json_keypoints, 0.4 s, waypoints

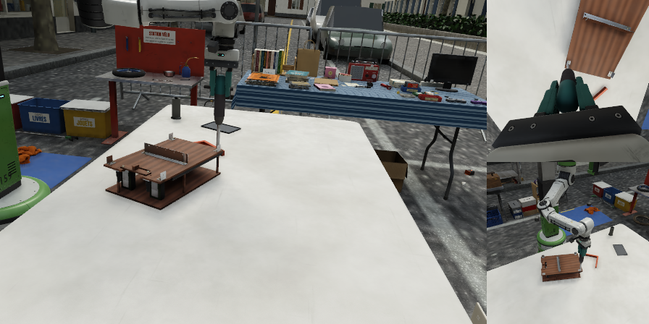R 852 -170 1025, 0 -4 -100, -100 -7 0, 32. Base. Camera 1051 -1332 1266, -9 93 -36, 99 13 7
{"arm": {"points": [851.3, -164.7, 1144.4, 878.0, -168.0, 1024.6, 825.7, -171.5, 1024.5]}, "base": [0.0, 0.0, 0.000]}

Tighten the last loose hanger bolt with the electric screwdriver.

{"arm": {"points": [851.7, -163.5, 1143.7, 860.2, -170.5, 1023.8, 840.5, -167.1, 1023.9]}}
